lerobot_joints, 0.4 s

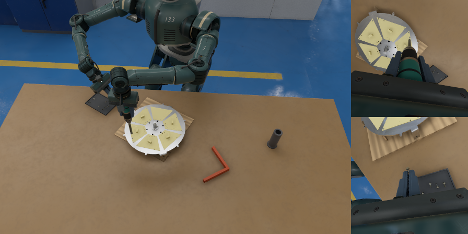R joints 62 48 -79 102 -77 55 -42, 431 -79 60, -5 67 -74, 99 -8 -14, 2. L joints 98 24 -86 67 -86 99 69, 567 147 231, 0 0 -100, 42 -91 0, 36. Torso joints 335. Base. Camera 1065 728 1173, -50 -34 -80, -56 83 0
{"right_j1.pos": 62.1, "right_j2.pos": 48.2, "right_j3.pos": -78.7, "right_j4.pos": 102.2, "right_j5.pos": -76.8, "right_j6.pos": 54.8, "right_j7.pos": -41.9, "right_grip.pos": 2, "left_j1.pos": 97.5, "left_j2.pos": 23.9, "left_j3.pos": -86.0, "left_j4.pos": 67.2, "left_j5.pos": -86.5, "left_j6.pos": 99.3, "left_j7.pos": 68.7, "left_grip.pos": 33, "t1.pos": 335.3, "forward.pos": 0.0, "left.pos": 0.0, "turn_left.pos": 0.0}

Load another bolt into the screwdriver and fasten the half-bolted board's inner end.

{"right_j1.pos": 45.1, "right_j2.pos": 46.5, "right_j3.pos": -66.8, "right_j4.pos": 100.1, "right_j5.pos": -56.7, "right_j6.pos": 47.3, "right_j7.pos": -73.0, "right_grip.pos": 0, "left_j1.pos": 97.6, "left_j2.pos": 23.9, "left_j3.pos": -85.9, "left_j4.pos": 67.2, "left_j5.pos": -86.4, "left_j6.pos": 99.4, "left_j7.pos": 68.7, "left_grip.pos": 20, "t1.pos": 335.5, "forward.pos": 0.0, "left.pos": 0.1, "turn_left.pos": 0.0}
